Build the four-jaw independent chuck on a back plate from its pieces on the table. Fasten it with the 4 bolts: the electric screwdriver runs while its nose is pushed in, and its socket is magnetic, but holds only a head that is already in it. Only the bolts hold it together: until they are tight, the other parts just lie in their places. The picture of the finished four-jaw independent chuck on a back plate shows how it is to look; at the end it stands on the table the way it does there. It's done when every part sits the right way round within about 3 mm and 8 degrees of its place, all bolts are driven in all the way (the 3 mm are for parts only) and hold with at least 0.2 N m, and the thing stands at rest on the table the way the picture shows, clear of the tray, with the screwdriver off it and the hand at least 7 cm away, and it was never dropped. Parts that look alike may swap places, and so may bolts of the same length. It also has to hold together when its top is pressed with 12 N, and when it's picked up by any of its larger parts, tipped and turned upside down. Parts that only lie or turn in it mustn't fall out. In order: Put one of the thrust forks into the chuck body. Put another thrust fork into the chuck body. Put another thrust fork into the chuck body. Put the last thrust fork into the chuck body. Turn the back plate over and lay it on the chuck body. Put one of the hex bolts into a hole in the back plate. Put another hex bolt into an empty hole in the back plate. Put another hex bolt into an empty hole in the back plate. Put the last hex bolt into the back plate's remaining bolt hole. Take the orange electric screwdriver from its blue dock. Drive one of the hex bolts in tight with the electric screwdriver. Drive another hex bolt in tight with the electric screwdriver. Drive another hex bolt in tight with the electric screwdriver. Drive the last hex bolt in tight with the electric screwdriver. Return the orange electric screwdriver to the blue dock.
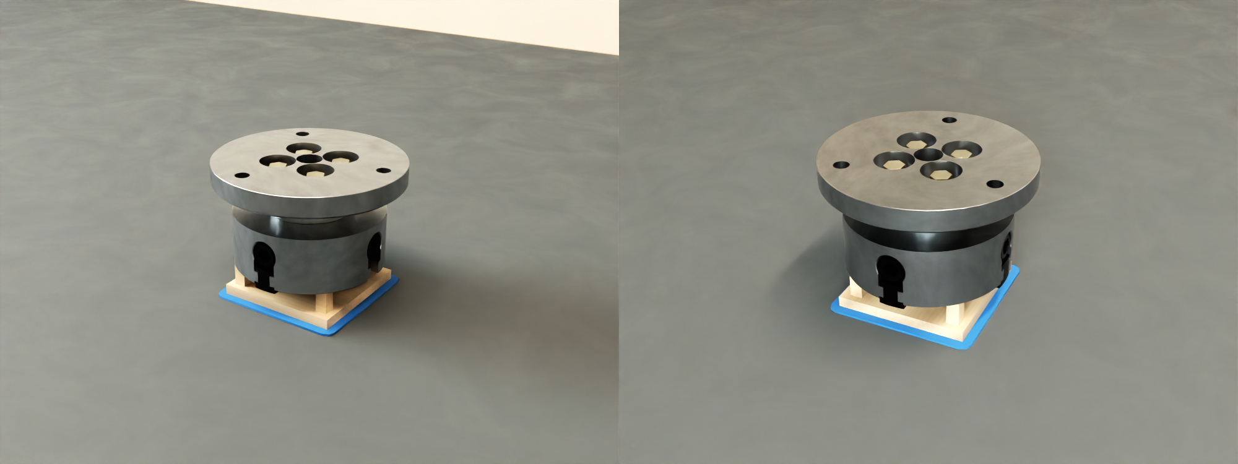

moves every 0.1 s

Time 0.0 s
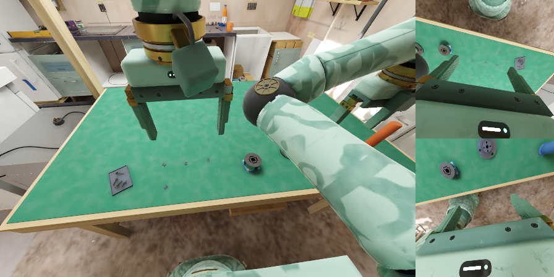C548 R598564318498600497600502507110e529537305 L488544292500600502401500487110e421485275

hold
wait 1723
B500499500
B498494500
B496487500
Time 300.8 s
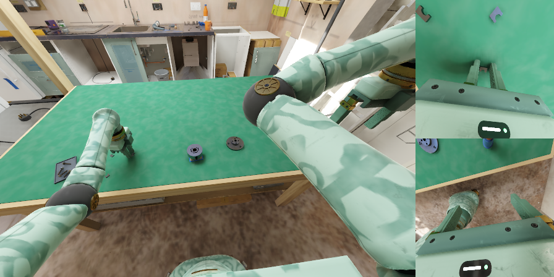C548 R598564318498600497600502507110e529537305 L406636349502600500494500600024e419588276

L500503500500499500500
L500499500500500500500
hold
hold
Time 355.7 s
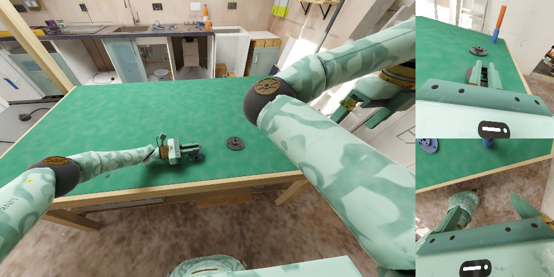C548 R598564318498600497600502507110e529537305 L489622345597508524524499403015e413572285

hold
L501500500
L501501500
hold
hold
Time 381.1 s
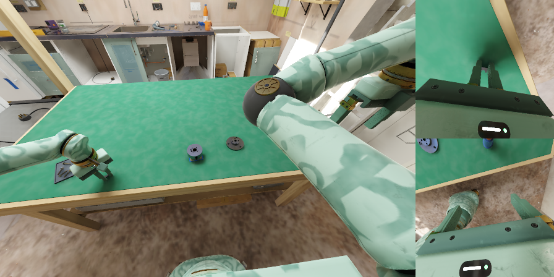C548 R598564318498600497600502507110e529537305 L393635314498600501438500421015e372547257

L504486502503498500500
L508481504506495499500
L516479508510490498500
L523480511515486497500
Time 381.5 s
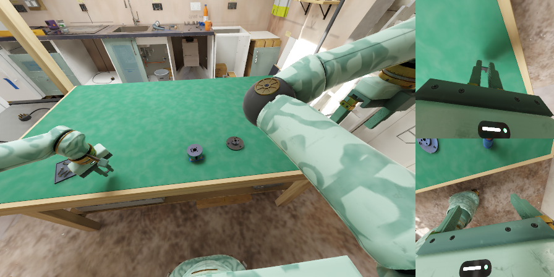C548 R598564318498600497600502507110e529537305 L398628317499599512447510416015e371545254

L531482514520483494500
L536483516523482491500
L540485517522482487500
L542486518521483483500
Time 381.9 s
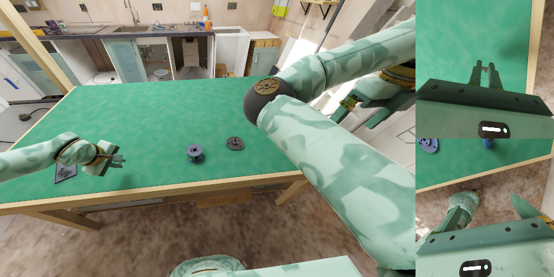C548 R598564318498600497600502507110e529537306 L414622323505591542473541413015e369546250

L543488519520485478500
L543489518518487474500
L542490516514491472500
L543491515511494470500
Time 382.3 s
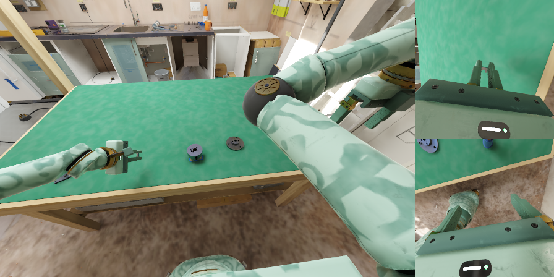C548 R598564318498600497600502507110e529537306 L432618331526573563507564423015e370554248

L544492513508497468500e507521502
L544494511505499467500
L543496510500503467500
L541499509496506468500
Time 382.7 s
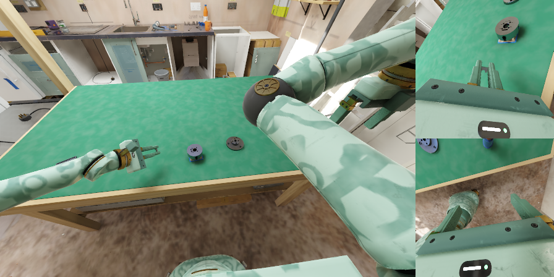C548 R598564318498600497600502507110e529537306 L451616336556551565535556425016e373562251

L537498510494507471500
L532497509493507475500e519474545
L531498508490509477500
L536501506486514477500
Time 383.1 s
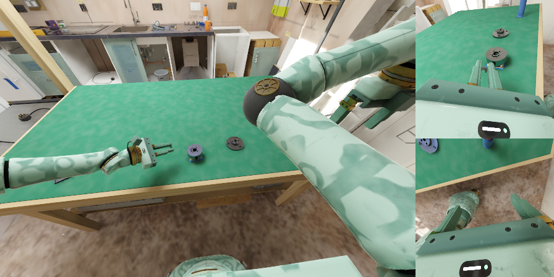C548 R598564318498600497600502507110e529537306 L463615339576535554543535417015e381554268

L536502507484515479500
L535505506484515482500
L531507504486512485500
L525509502489509489500
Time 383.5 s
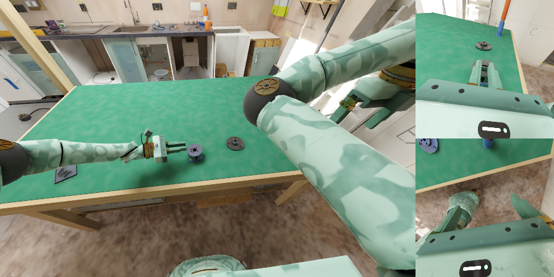C548 R598564318498600497600502507110e529537305 L477616342594521528528504404015e398555283

L517509501494506494500
L510507501497503497500
L505504501
L502502500
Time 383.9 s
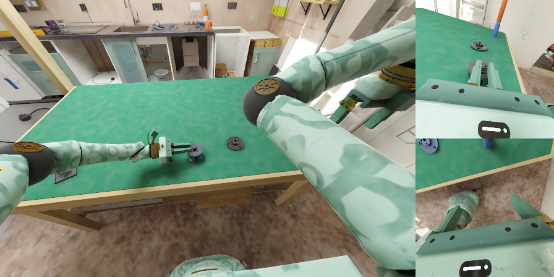C548 R598564318498600497600502507110e529537305 L481619342596518524524498403015e405560286

hold
hold
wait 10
L500500500
L501503500
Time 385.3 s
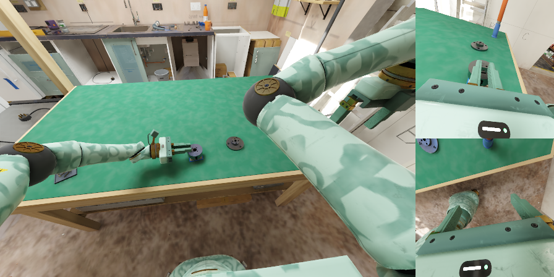C548 R598564318498600497600502507110e529537305 L481619342595518524525498403015e405561286

L501505500
L500504500
L500502500
L500502500
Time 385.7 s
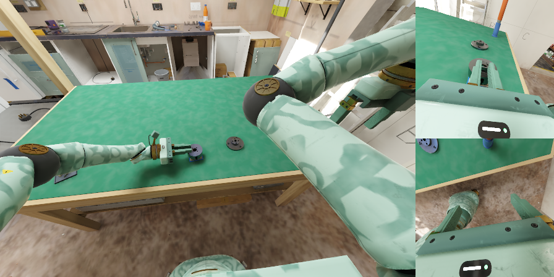C548 R598564318498600497600502507110e529537305 L481621343595518524525498403015e407562286

hold
L501502500
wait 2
L502502500
hold
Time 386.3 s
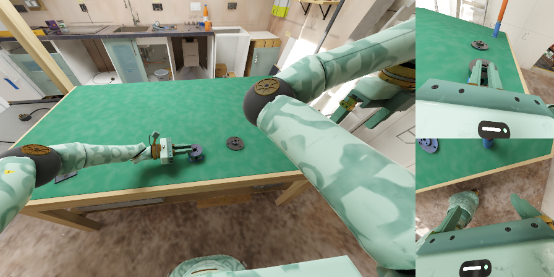C548 R598564318498600497600502507110e529537306 L482621343596517524525498403015e407563286

L502502500
L502502500
hold
L502500500501500499500
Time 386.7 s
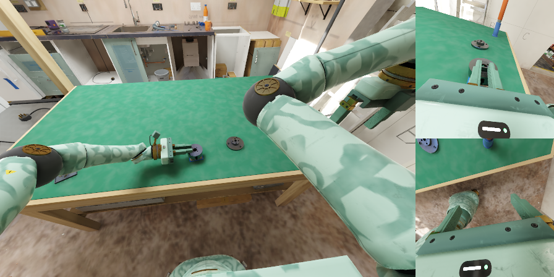C548 R598564318498600497600502507110e529537306 L482622343595518524525498403015e407563286

L502500500501500498500
L502500500501500497500
L502500499501500497500
L502500499501500496500
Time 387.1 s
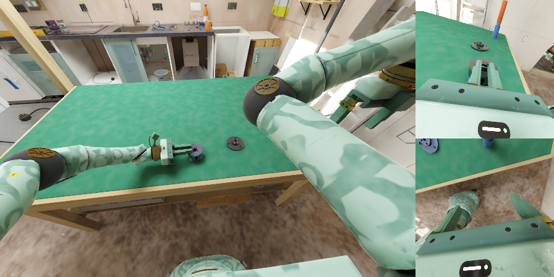C548 R598564318498600497600502507110e529537305 L482622343596514524525499403015e408565286

L502500499501500496500
L502500499501500495500
L501500499501500496500
hold
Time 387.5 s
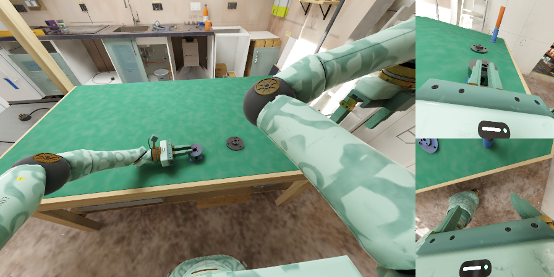C548 R598564318498600497600502507110e529537305 L481622342597508524525499403015e409568285

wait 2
L501500500
L501501500
L501502500
hold
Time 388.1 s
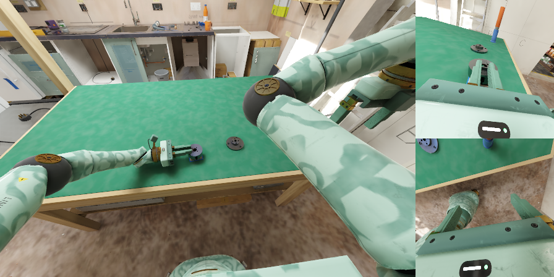C548 R598564318498600497600502507110e529537306 L481622343597508524524499403015e410569285

hold
hold
L501501500
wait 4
Le498505497
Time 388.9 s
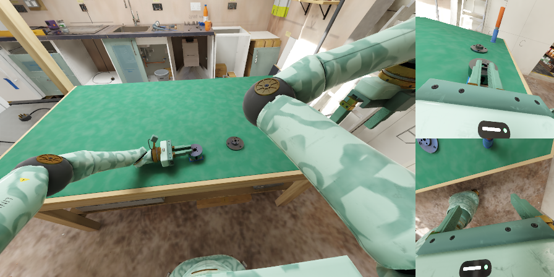C548 R598564318498600497600502507110e529537306 L481623343597507524524499403015e410569285

L501501500500500500514
L501501500500500500507
L501501499
hold
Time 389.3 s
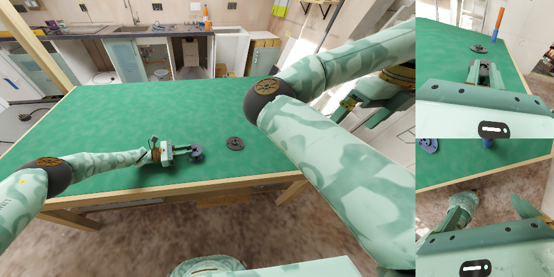C548 R598564318498600497600502507110e529537306 L482623343597507524524499403022e409571284

hold
hold
hold
hold
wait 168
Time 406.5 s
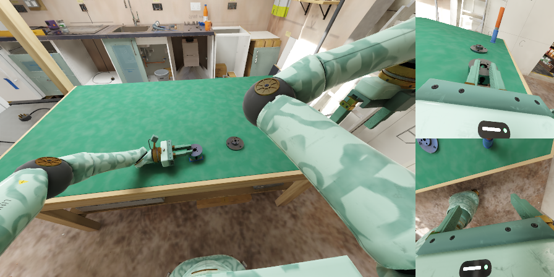C548 R598564318498600497600502507110e529537306 L482623343597507524524499403022e409571284

hold
hold
hold
hold
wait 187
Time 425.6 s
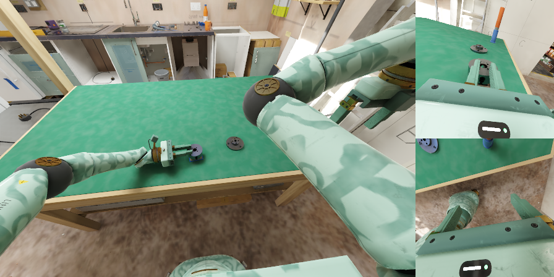C548 R598564318498600497600502507110e529537306 L482623343597507524524499403022e409571284

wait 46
R500499501 L500500500
R502498506502499498500 L500497500
R503496514504497496460 L498493499500500500540
R504494525506494493460 L495486498498500499540
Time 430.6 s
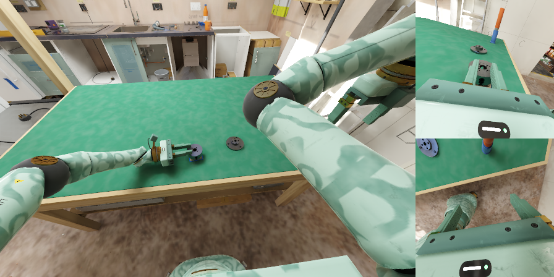C548 R599563322502600501599498510092e529538306 L481621342597507524524498403043e408570284

R503492535507492491460 L490482498496500499540
R501490544509490490487 L482480498493501497540
R498490550510488489500 L474482496489502495540
R492494551510486490500 L465485494486503494513
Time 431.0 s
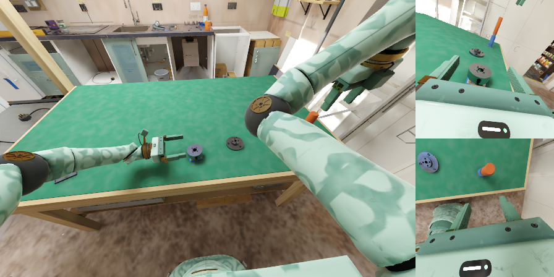C548 R599559341515598514596482523064e531545306 L473613341597505522523485404110e401564282

R486499550509485491500 L459486493483504494500
R480504547507485492500 L457487493482505494500
R476508543505484494500 L460488494482505495500
R471512540504483495500 L464490495484505496500
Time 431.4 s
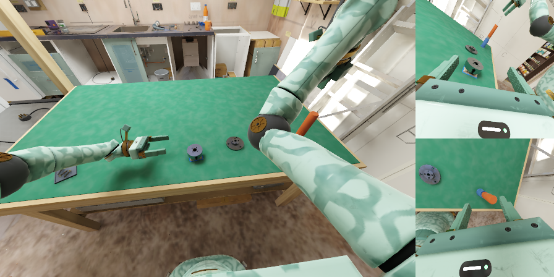C548 R590560361521595525586470542064e535556306 L455607339599502515515460410110e395561279

R467516536503484497500 L470493495487504498500
R464521530501484498500 L479496495491503499500
R463526526499484499500 L486497496495502499500
R464530521497485500500 L493498498498501499500
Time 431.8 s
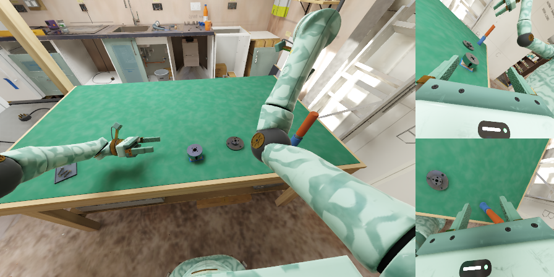C548 R574570374518594529574468560064e539566304 L447606338599502512511449415110e393560278

R464533518496486501500
R464536512495487502500
R465537505494487502500
R466540500493488503500
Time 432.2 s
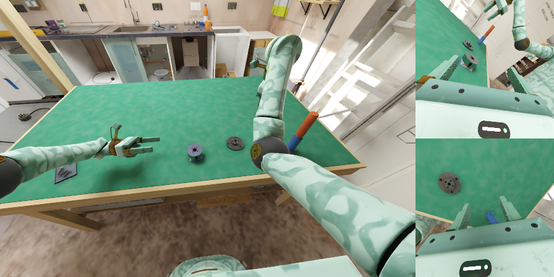C548 R559585378511597523561475575064e540571301 L447605338599502511511449415110e393561278

R468541497492489503500
R470541493491490503500
R472541489490491503500
R474541486490492503500
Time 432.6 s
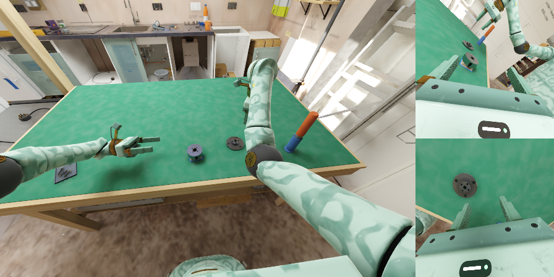C548 R546603375505599511551488585064e537576298 L447605338599502511511449415110e394561278

R475542483490493503500
R478540483491494502500
R481538485492495502500e502513492
R487532489495496501500
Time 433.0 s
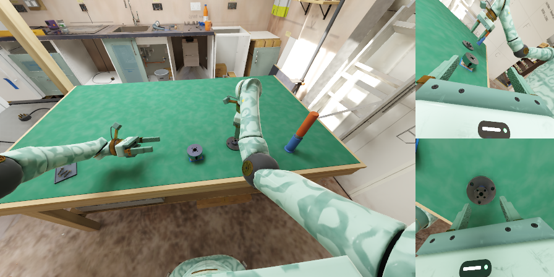C548 R537620369502600498544501590064e535580294 L447605338599502511511449415110e394560278

R493526493497498501500e505510495
R498517497
R501510500
R501504500
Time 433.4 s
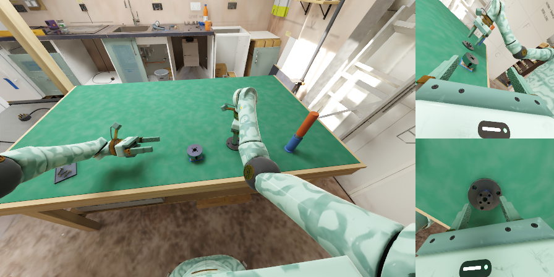C548 R536627368501600497543502590064e536583293 L447605338599502511511449415110e393560278

hold
hold
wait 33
R501502500
R501505500
